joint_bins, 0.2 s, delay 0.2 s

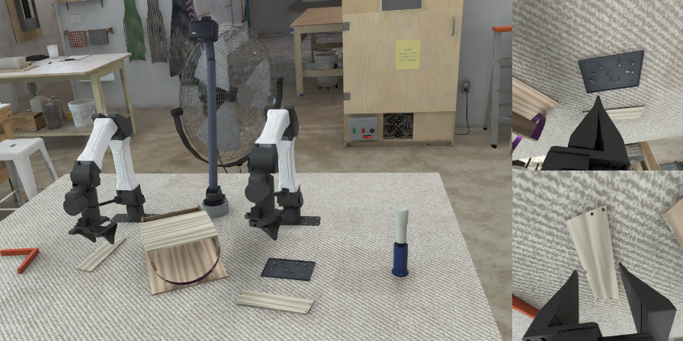R joints -3 0 122 53 91 4, 299 -312 43, 9 -1 -100, 13 99 0, 69. L joints 5 6 101 63 91 -21, 359 289 105, 17 0 -99, 44 90 7, 0. Camera 1657 535 852, -91 -20 -37, -18 98 -8

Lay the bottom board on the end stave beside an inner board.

128 129 128 128 128 127 236 128 128 128 128 128 128 0
